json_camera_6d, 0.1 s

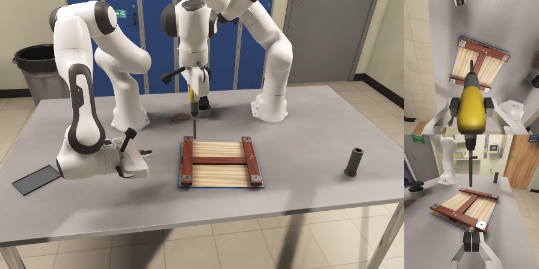R -184 68 1080, 87 -13 48, 48 49 -73, 2. L -28 -137 1047, -1 83 56, -33 -53 78, 34. Camera 1576, 2 -84 -55
{"right": {"position": [-0.184, 0.068, 1.080], "rotation": [0.145, -0.862, -0.485, 0.476, 0.491, -0.730], "gripper": 0.002}, "left": {"position": [-0.028, -0.137, 1.047], "rotation": [-0.945, 0.174, -0.278, -0.328, -0.528, 0.783], "gripper": 0.034}}

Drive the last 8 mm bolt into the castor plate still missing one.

{"right": {"position": [-0.146, 0.062, 1.101], "rotation": [0.147, -0.862, -0.484, 0.477, 0.491, -0.729], "gripper": 0.000}, "left": {"position": [-0.028, -0.138, 1.047], "rotation": [-0.945, 0.174, -0.277, -0.327, -0.527, 0.784], "gripper": 0.000}}
